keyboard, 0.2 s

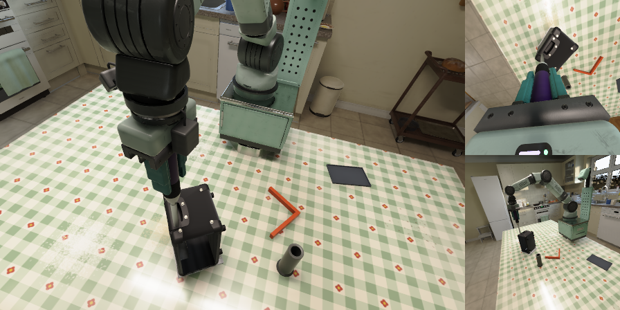R -74 287 235, 0 100 0, 41 1 91, 30. Camera 651, 6 70 71, 100 -9 0

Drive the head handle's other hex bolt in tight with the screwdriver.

> f1 x30
